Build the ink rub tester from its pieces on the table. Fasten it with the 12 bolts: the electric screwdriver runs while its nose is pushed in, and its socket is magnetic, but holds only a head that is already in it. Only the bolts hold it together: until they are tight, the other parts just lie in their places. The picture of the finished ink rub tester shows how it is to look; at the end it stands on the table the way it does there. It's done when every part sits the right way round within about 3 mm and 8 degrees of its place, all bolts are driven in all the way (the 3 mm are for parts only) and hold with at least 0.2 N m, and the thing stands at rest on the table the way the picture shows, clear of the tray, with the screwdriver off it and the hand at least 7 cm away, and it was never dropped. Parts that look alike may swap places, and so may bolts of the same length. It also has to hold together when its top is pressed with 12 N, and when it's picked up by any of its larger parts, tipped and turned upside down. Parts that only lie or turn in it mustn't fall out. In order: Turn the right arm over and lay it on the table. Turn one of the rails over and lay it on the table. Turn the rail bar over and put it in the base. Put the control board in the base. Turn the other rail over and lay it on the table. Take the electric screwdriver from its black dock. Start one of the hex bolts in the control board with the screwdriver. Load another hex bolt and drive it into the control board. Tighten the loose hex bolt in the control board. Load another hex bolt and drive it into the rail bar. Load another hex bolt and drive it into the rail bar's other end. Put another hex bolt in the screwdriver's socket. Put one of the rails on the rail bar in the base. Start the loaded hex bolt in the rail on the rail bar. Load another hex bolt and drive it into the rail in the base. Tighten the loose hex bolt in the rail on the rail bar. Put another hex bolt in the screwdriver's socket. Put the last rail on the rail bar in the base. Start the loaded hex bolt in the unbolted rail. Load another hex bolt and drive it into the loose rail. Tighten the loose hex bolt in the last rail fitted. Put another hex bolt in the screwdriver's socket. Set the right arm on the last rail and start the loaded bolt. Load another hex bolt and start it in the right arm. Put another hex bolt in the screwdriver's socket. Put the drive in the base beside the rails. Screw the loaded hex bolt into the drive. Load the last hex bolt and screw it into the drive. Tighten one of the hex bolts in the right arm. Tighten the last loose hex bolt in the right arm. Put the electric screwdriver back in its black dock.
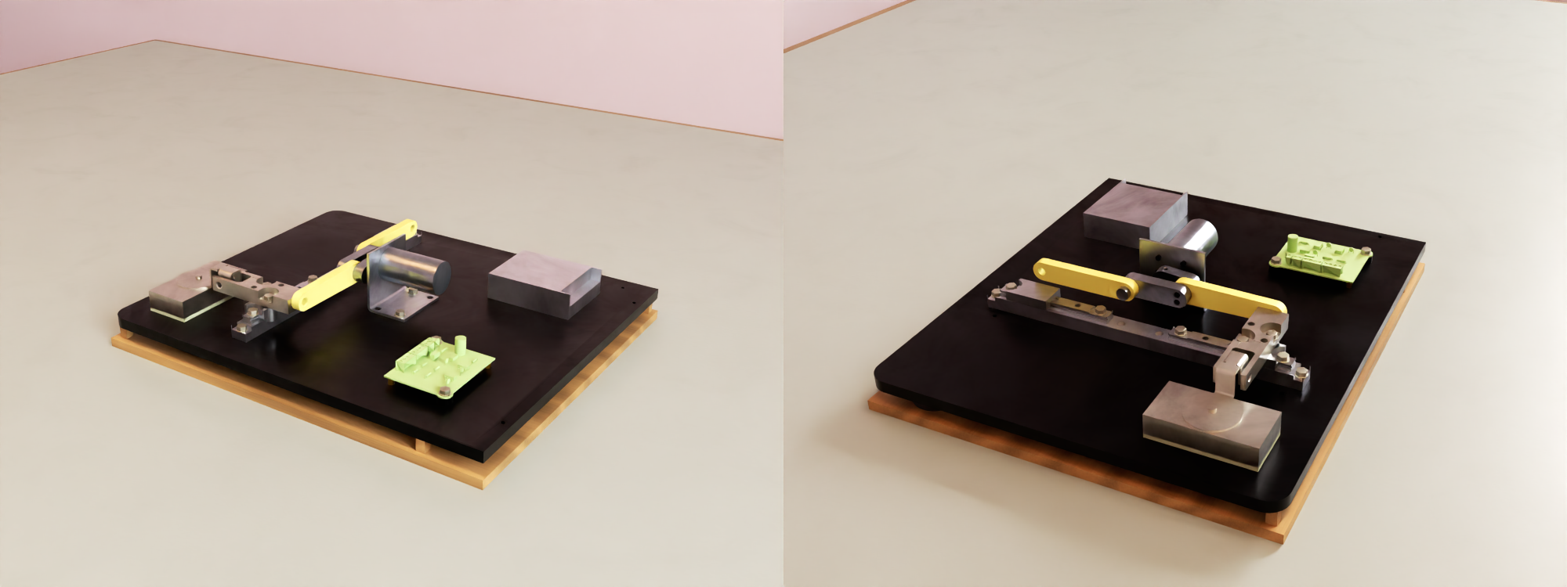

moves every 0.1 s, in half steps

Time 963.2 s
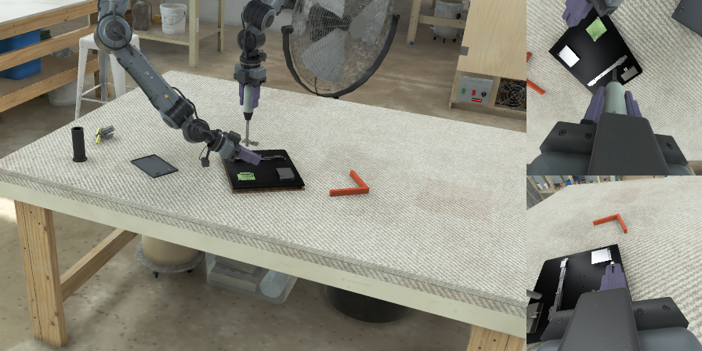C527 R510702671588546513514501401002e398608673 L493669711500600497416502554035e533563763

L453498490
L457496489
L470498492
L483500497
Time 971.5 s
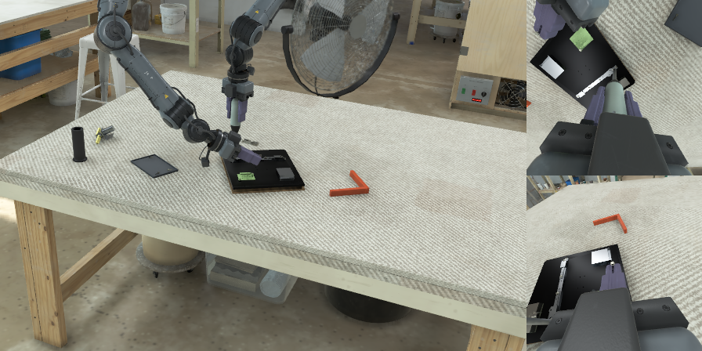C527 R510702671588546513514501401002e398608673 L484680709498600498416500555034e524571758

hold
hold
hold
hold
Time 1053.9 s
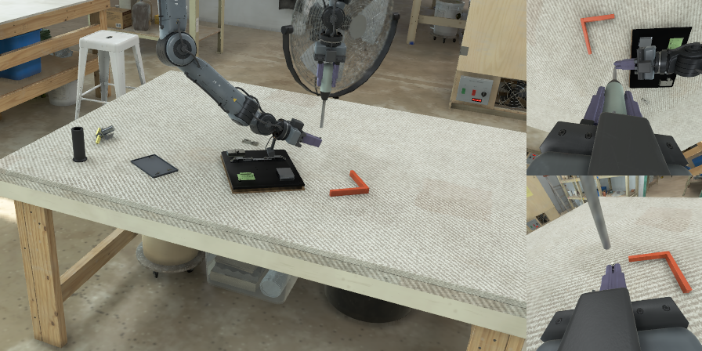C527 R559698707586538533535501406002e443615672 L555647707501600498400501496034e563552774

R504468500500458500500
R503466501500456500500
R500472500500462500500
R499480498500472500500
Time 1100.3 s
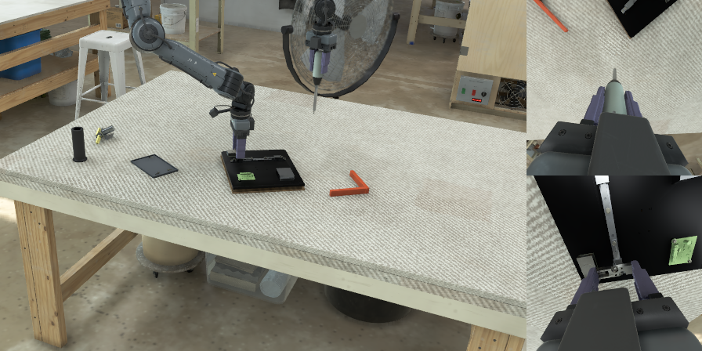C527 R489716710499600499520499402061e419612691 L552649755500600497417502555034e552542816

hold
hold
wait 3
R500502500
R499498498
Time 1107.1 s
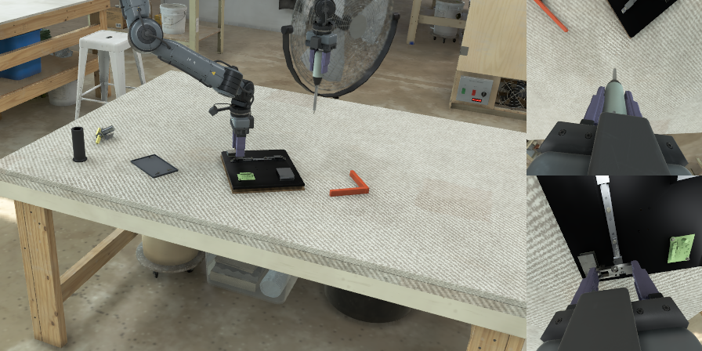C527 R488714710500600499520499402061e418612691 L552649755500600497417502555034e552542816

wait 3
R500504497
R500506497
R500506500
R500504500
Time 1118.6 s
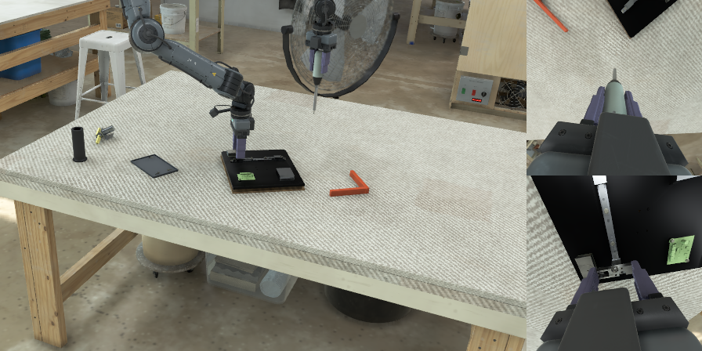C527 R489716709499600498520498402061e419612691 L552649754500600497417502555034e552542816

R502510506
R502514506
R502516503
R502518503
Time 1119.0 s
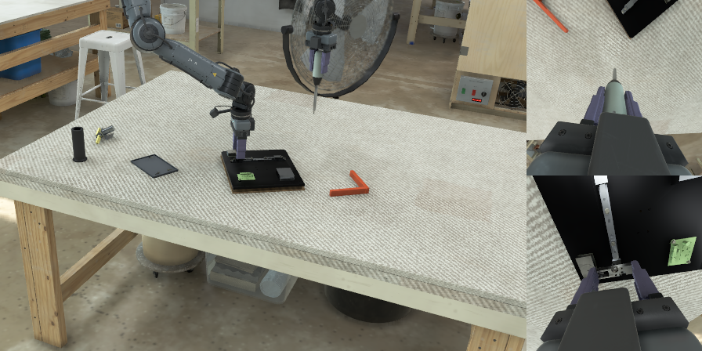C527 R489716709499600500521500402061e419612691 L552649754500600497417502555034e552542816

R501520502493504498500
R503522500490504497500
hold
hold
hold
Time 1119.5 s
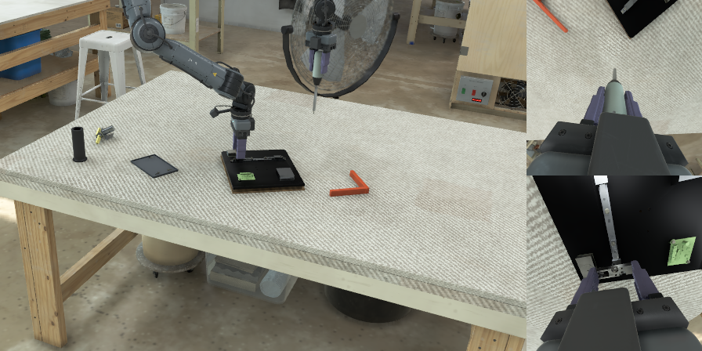C527 R489716709499600499521499402061e420612691 L552650754500600497417502555034e552542816

hold
hold
hold
hold
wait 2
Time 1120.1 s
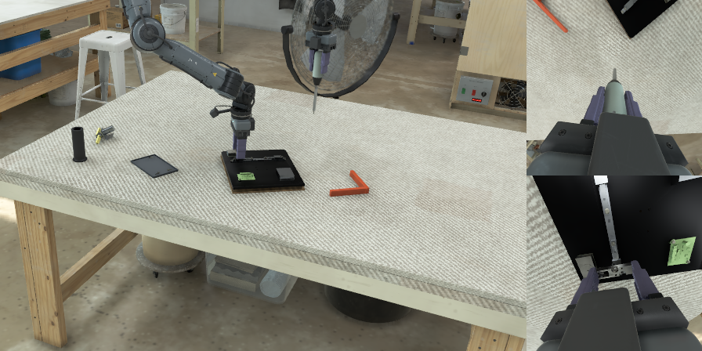C527 R489716709499600499521499402061e420612691 L552650754500600497417502555034e552542816

hold
hold
hold
hold
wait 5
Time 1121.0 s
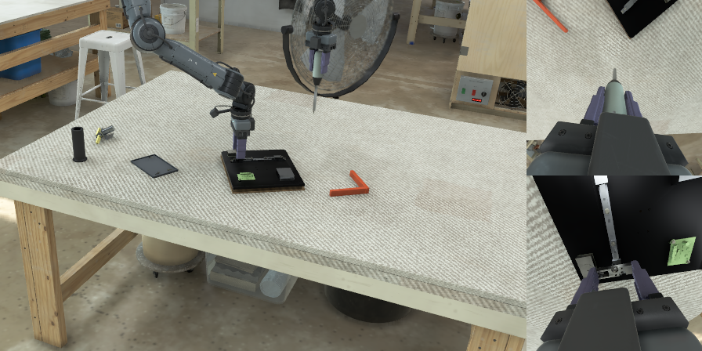C527 R489716709499600499521499402061e420612691 L552650754500600497417502555034e552542816

R501518502
R501512502
R501504502493504498500e501498494
R501500502
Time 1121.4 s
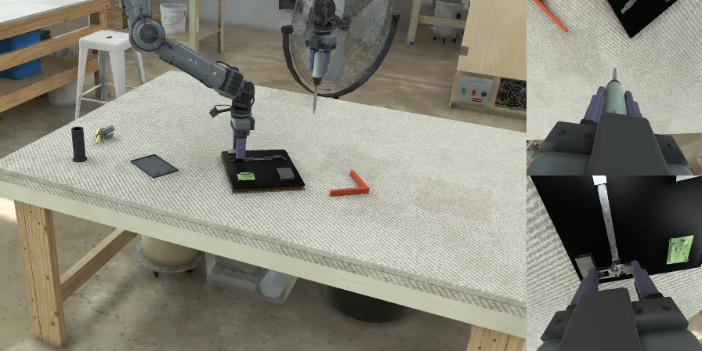C527 R489715709500600496520496402061e419612691 L552649755500600497417502555034e552542816

R502502503500500500500
R501506504506498501500
R501510504
R498514504
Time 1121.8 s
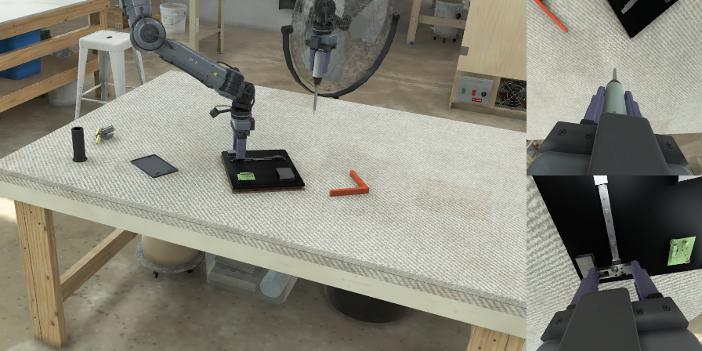C527 R489716709499600499521499402061e420612691 L552649754500600497417502555034e552542816

R500516503497502500500
R500520503
R500522503493504498500
R501522502489506495500
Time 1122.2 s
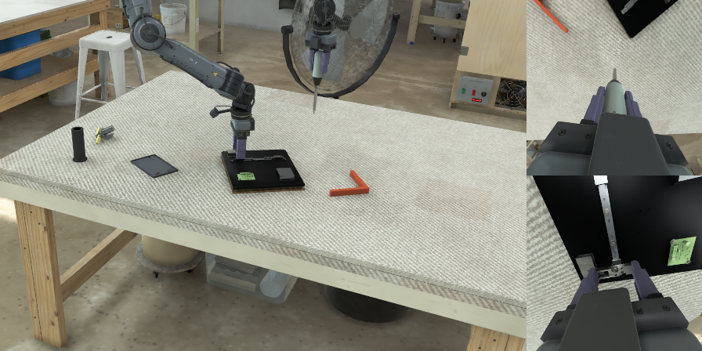C527 R489716709499600499520499402061e420611691 L552649754500600497417502555034e552542816

hold
R501524502
hold
hold
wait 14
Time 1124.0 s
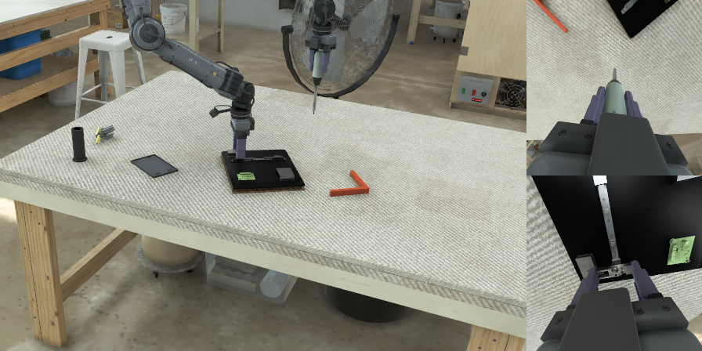C527 R489716709500600498520498402061e419612691 L552650754500600497417502555034e552542816

R501518502
R502512499
R503504500
R503498500
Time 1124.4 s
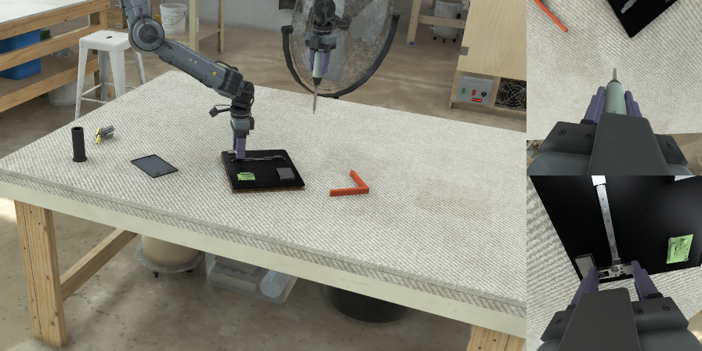C527 R489715709500600496519496402061e419612691 L552649755500600497417502555034e552542816

R503502500500500500500
R501506502507496502500
R501510502
R501512502
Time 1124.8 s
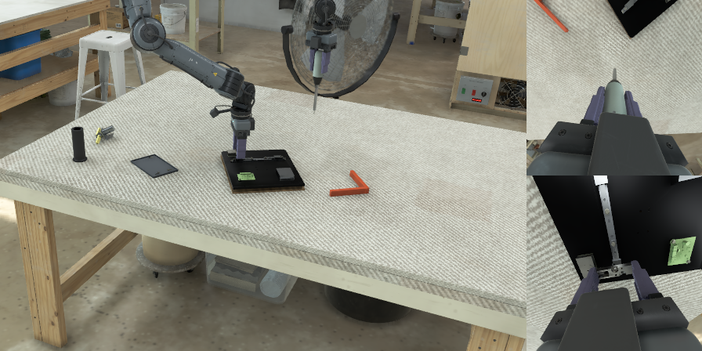C527 R489716709499600499521499402061e420612691 L552649754500600497417502555034e552542816

R501516502
R501518502496502498500
R501520502492504496500
R501522502489506495500
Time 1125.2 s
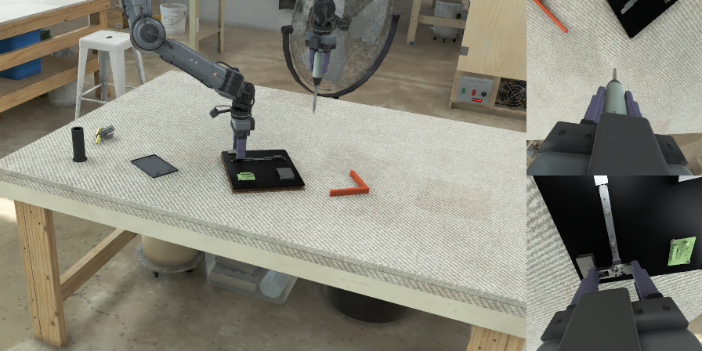C527 R489716709500600499521499402061e420611691 L552649754500600497417502555034e552542816

hold
hold
hold
hold
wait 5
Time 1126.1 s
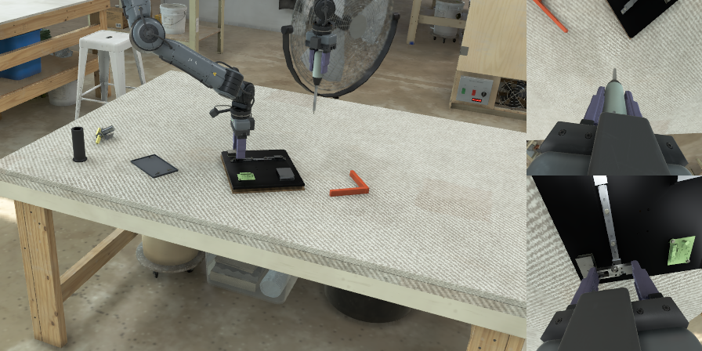C527 R489716709500600498520498402061e419612691 L552650754500600497417502555034e552542816

hold
hold
hold
hold
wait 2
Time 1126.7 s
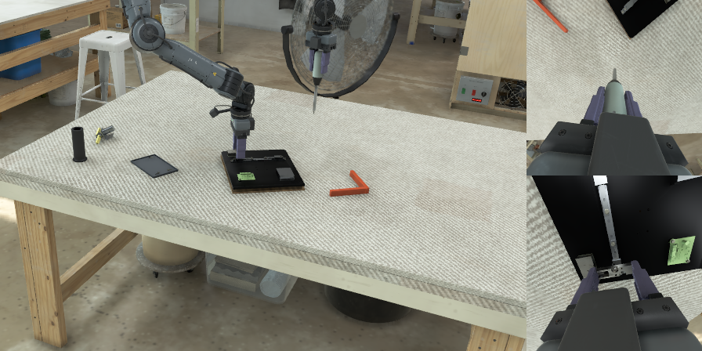C527 R489716709500600498520498402061e419612691 L552650754500600497417502555034e552542816

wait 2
R501520502
R500516503
R498508501
R500500500
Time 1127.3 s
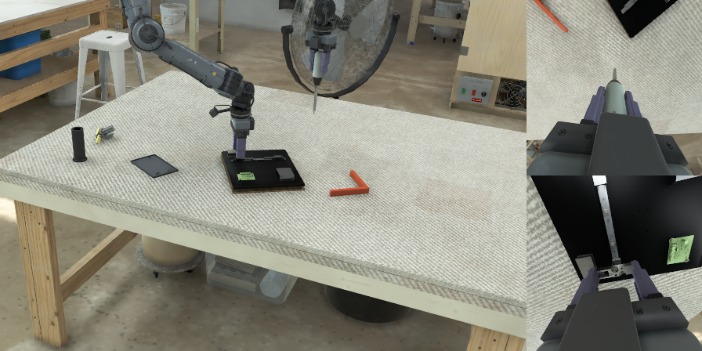C527 R489715709500600497519497402061e418612691 L552649754500600497417502555034e552542816

R501498502497500500500
R501502502504498502500
R501506502507498502500
R500508500
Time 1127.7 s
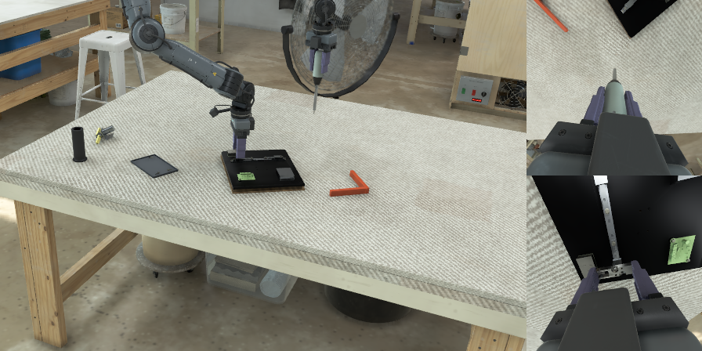C527 R489716709499600498520499402061e419612691 L552649755500600497417502555034e552542816

R500512500
R502514499497500500500
R502516499494502499500
R502518499490504497500
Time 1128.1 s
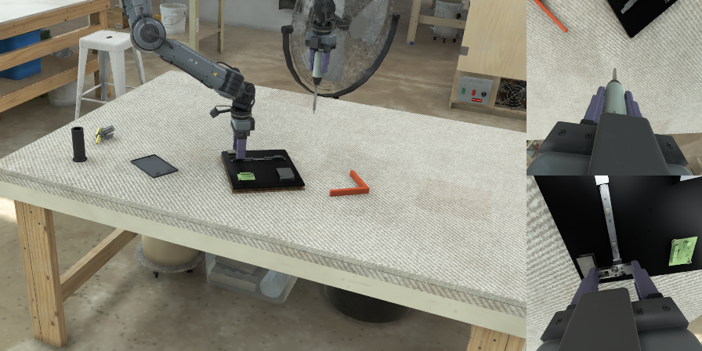C527 R489716710499600500521500402061e420612691 L552649754500600497417502555034e552542816

R502520499
R502522499492504496500
hold
hold
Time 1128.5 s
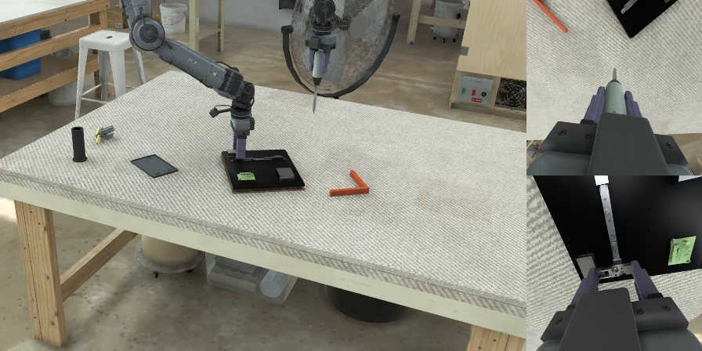C527 R489716709500600499520499402061e419612691 L552650754500600497417502555034e552542816

hold
hold
hold
hold
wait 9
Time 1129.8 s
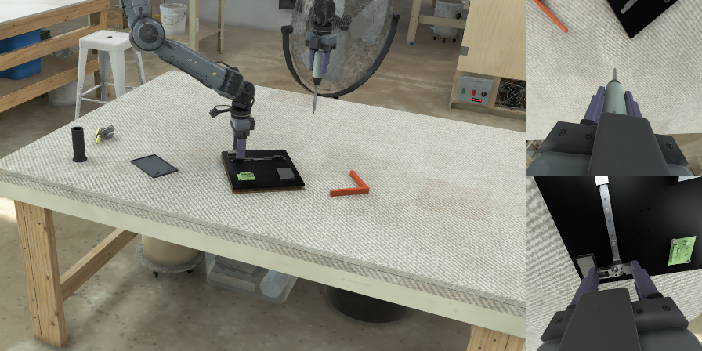C527 R489716709500600499520499402061e419612691 L552650754500600497417502555034e552542816

R502520499
R500516500
R500510500
R500504500
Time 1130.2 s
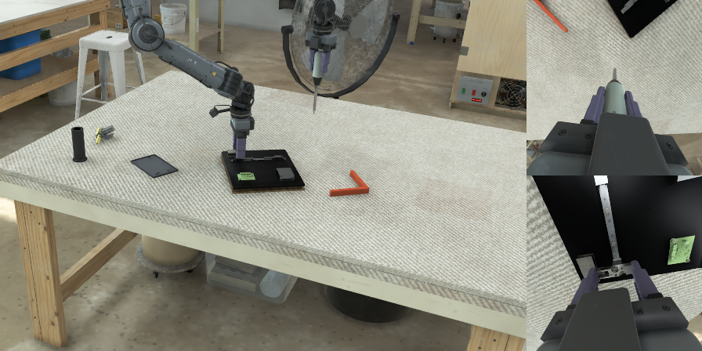C527 R489716709500600497520497402061e419612691 L552649754500600497417502555034e552542816

R502498499
R502502499501500502500
R501506502505498504500
R501510502504498502500
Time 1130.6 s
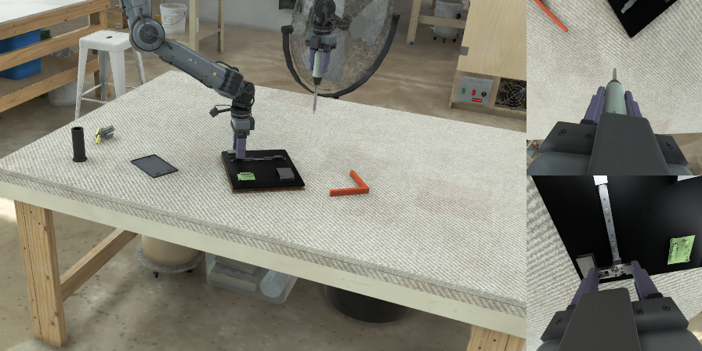C527 R489716709499600498520498402061e419612691 L552649755500600497417502555034e552542816

R501512502
R501514502
R503516500496502498500
R503518500492504496500
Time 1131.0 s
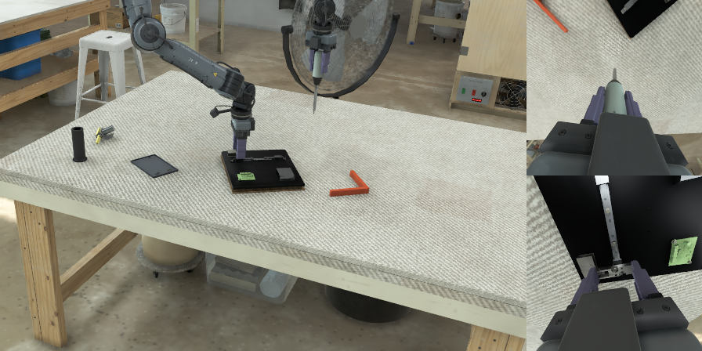C527 R489716709499600500521500402061e420612691 L552649754500600497417502555034e552542816

R502520499489506495500
R502522499
hold
hold
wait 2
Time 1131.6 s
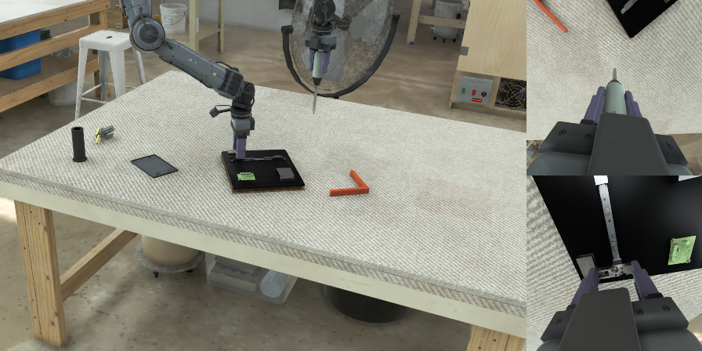C527 R489716709499600498520499402061e419612691 L552650754500600497417502555034e552542816

hold
hold
hold
hold
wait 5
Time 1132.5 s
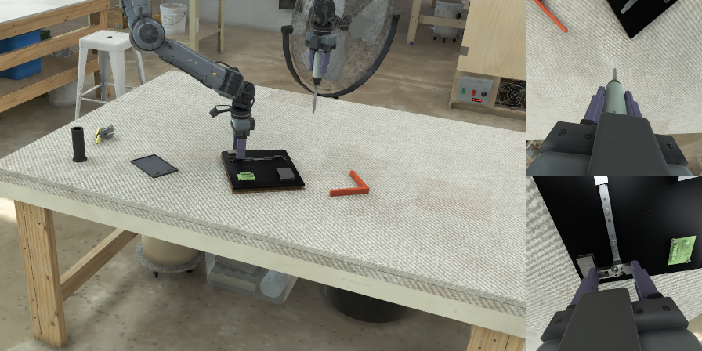C527 R489716709499600498520499402061e419612691 L552650754500600497417502555034e552542816

hold
hold
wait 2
R503518500
R503512500
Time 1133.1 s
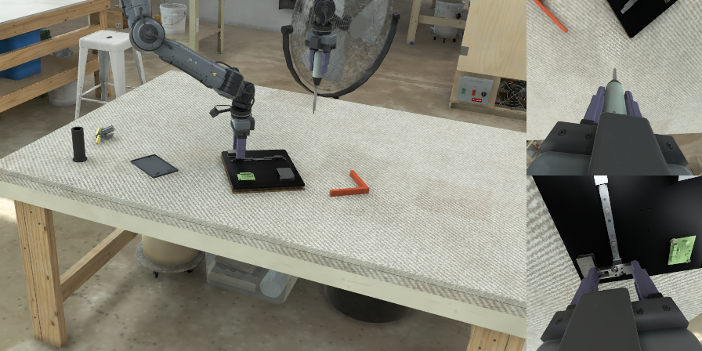C527 R489716709499600498520498402061e419612691 L552650754500600497417502555034e552542816

R503506500
R504500499
R503502500500500500500
R501504502506498501500
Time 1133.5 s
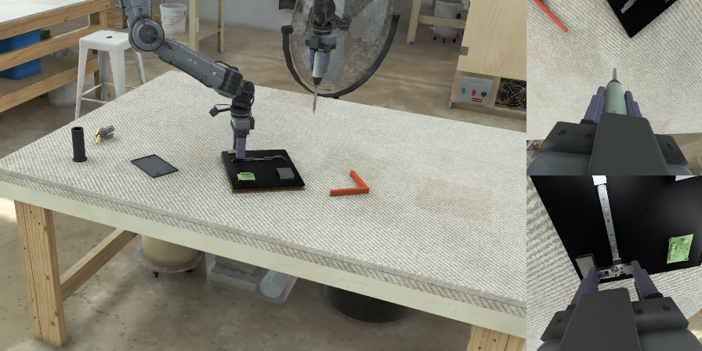C527 R489715709500600496519497402061e419612691 L552649755500600497417502555034e552542816

R500508503
R500512503
R500516503
R500518503497500500500
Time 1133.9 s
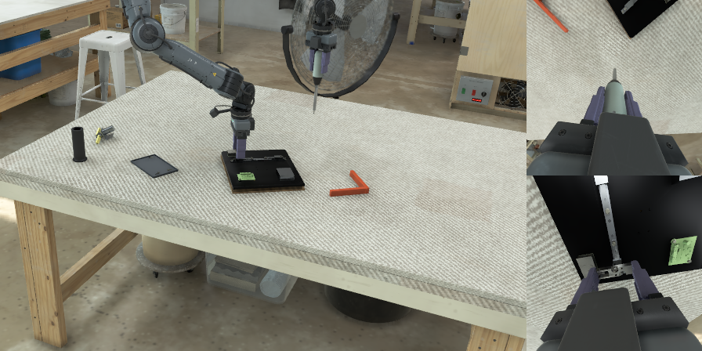C527 R489716709499600500520500402061e419612691 L552649754500600497417502555034e552542816

R498520501493502498500
R500522500490504497500
R500522500490506497500
hold
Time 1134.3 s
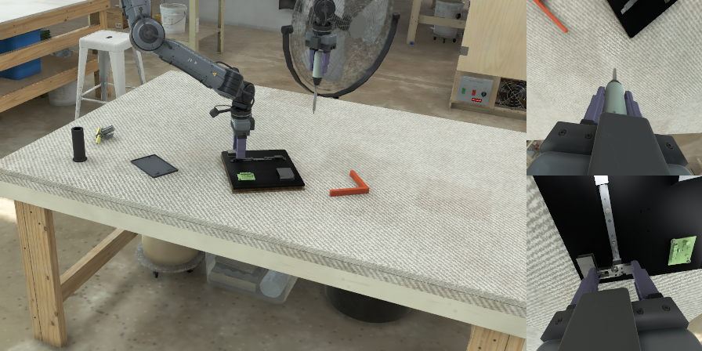C527 R489716709500600499520499402061e419612691 L552650754500600497417502555034e552542816

hold
R500524500
hold
hold
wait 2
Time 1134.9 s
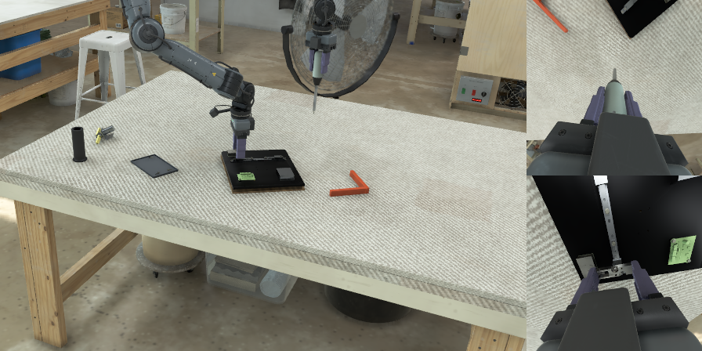C527 R489716709500600499520499402061e419612691 L552650754500600497417502555034e552542816

hold
hold
hold
hold
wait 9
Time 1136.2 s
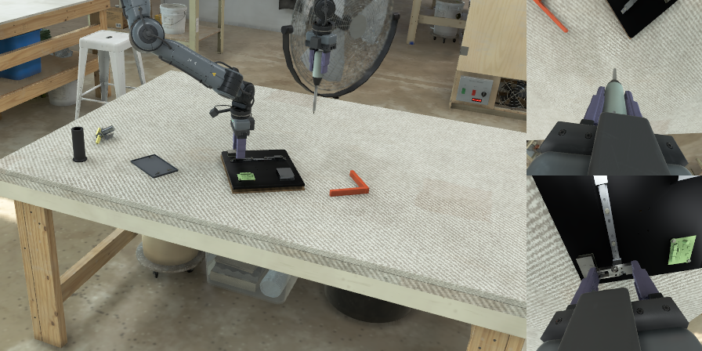C527 R489716709500600499520499402061e419612691 L552650754500600497417502555034e552542816

hold
hold
hold
hold
hold
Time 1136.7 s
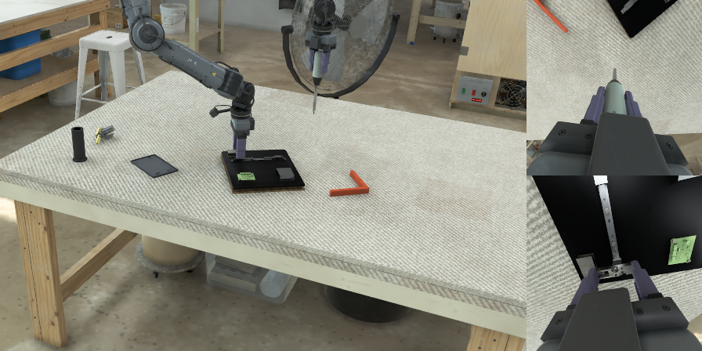C527 R489716709500600499520499402061e419612691 L552650754500600497417502555034e552542816

hold
hold
hold
hold
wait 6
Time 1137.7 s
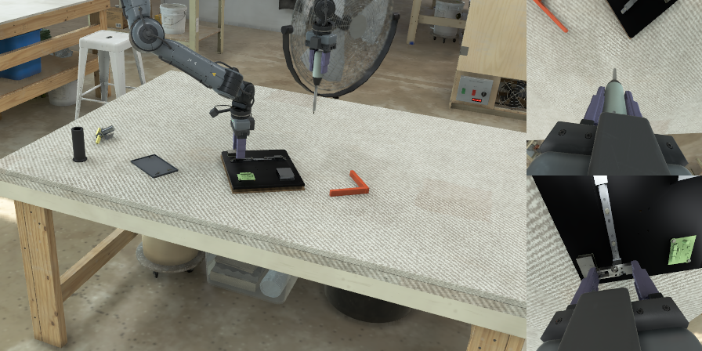C527 R489716709500600499520499402061e419612691 L552649754500600497417502555034e552542816

hold
hold
hold
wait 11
R500518500
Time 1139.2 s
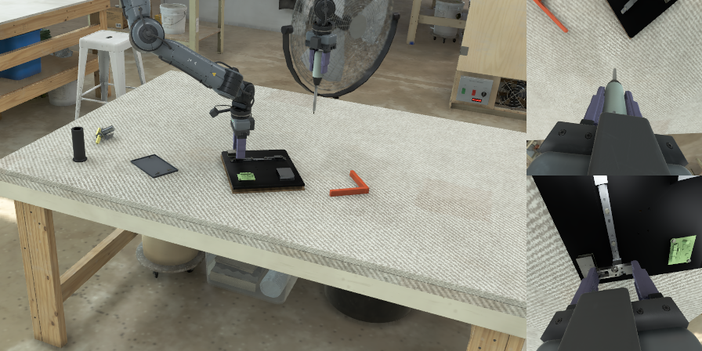C527 R489716709500600499520499402061e419612691 L552649754500600497417502555034e552542816

R500510500
R500500500
R502488499
R502478499
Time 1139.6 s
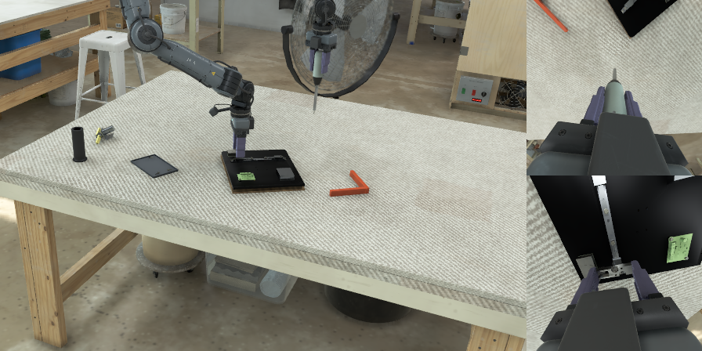C527 R489715709501600495518495402061e417613691 L552649755500600497417502555034e552542816

R500474497
R499476498
R500480500
R501486502
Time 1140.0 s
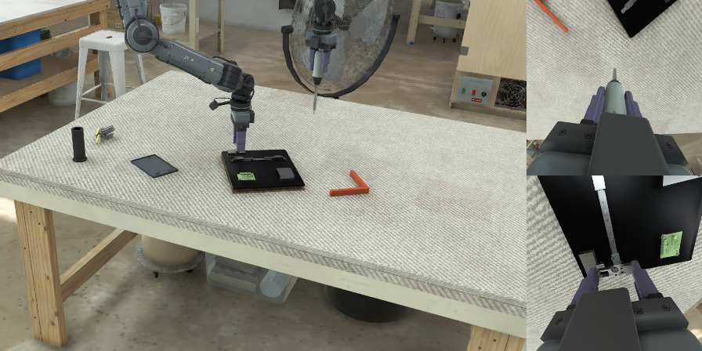C527 R489709709501600495518495402061e415613691 L552649755500600497417502555034e552542816

hold
hold
hold
hold
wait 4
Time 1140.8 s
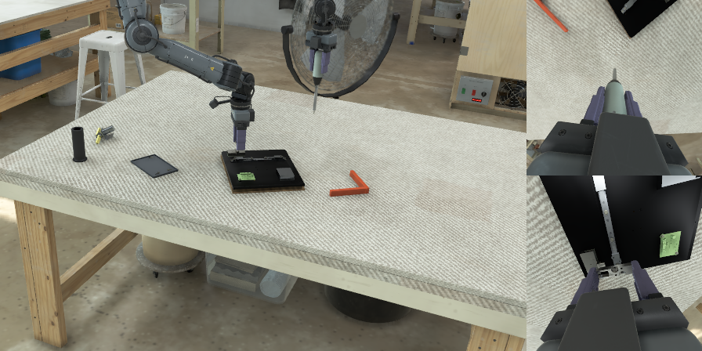C527 R489708709501600495518495402061e415613691 L552649755500600497417502555034e552542816

hold
hold
hold
hold
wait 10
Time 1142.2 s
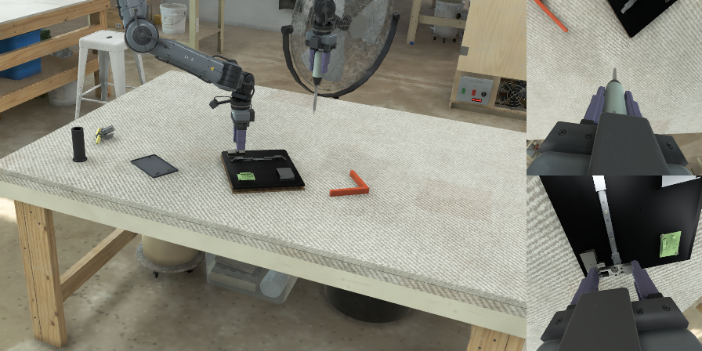C527 R489708709501600495518495402061e415613691 L552649755500600497417502555034e552542816

hold
hold
hold
hold
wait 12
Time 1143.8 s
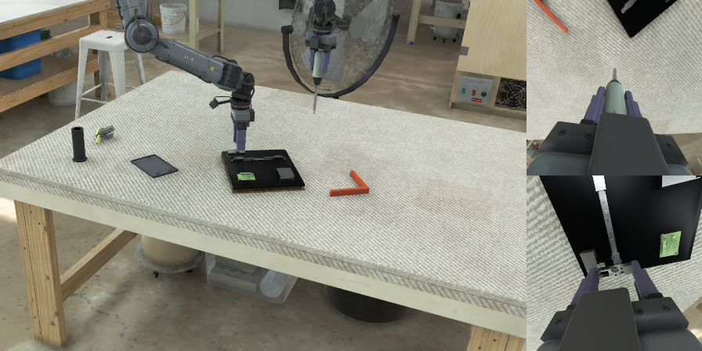C527 R489708709501600495518495402061e415613691 L552649755500600497417502555034e552542816

hold
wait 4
R499500498500498500500
R489500495500492503500
R476500491499486506500
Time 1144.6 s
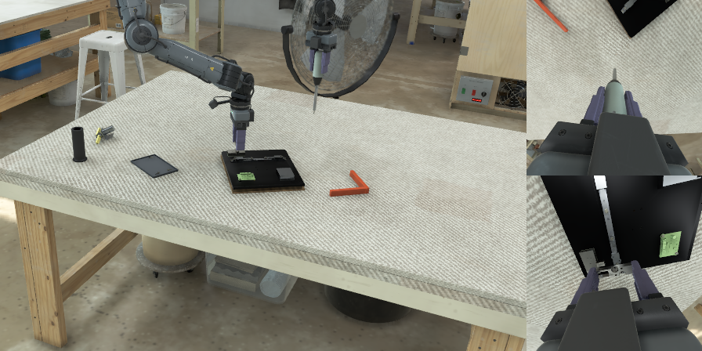C527 R488708709500600495521495402061e415613690 L552649755500600497417502555034e552542816

R457500482497476510500
R437502475497464512500e480496473
R421506471498456514500
R420516472501454512500
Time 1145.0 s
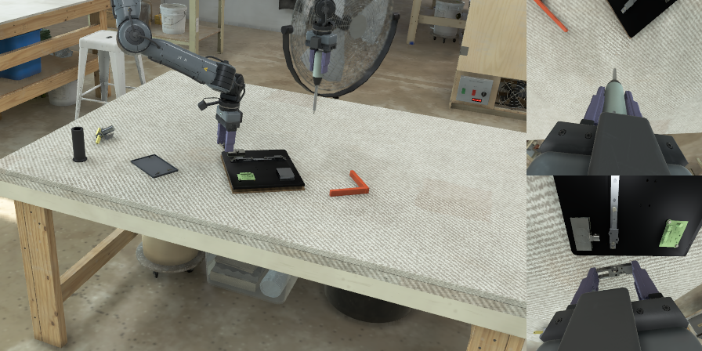C527 R475709703493599492545496411061e409612685 L552649755500600497417502555034e552542816

R427534484507460500500
R442548493512468489500
R460554497510480490500
R480550500507490492500
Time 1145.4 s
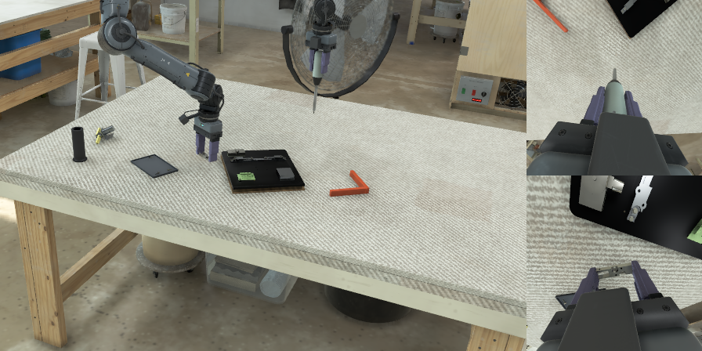C527 R462718701498600497565499424061e401610676 L552650754500600497417502555034e552542816

R497538502
R498526501
hold
R500502500
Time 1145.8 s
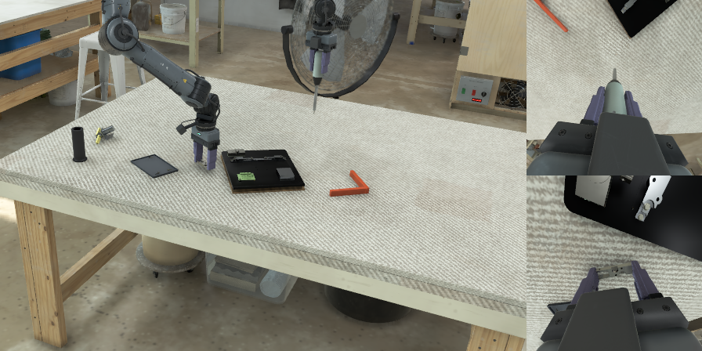C527 R462725701500600498566499425061e401610677 L552649755500600497417502555034e552542816

hold
hold
hold
hold
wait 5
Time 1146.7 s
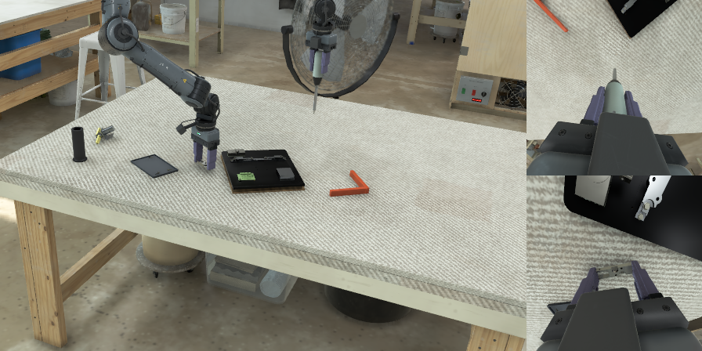C527 R461725701500600498566499425061e401610677 L552649755500600497417502555034e552542816

hold
hold
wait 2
R501502502
R501508502
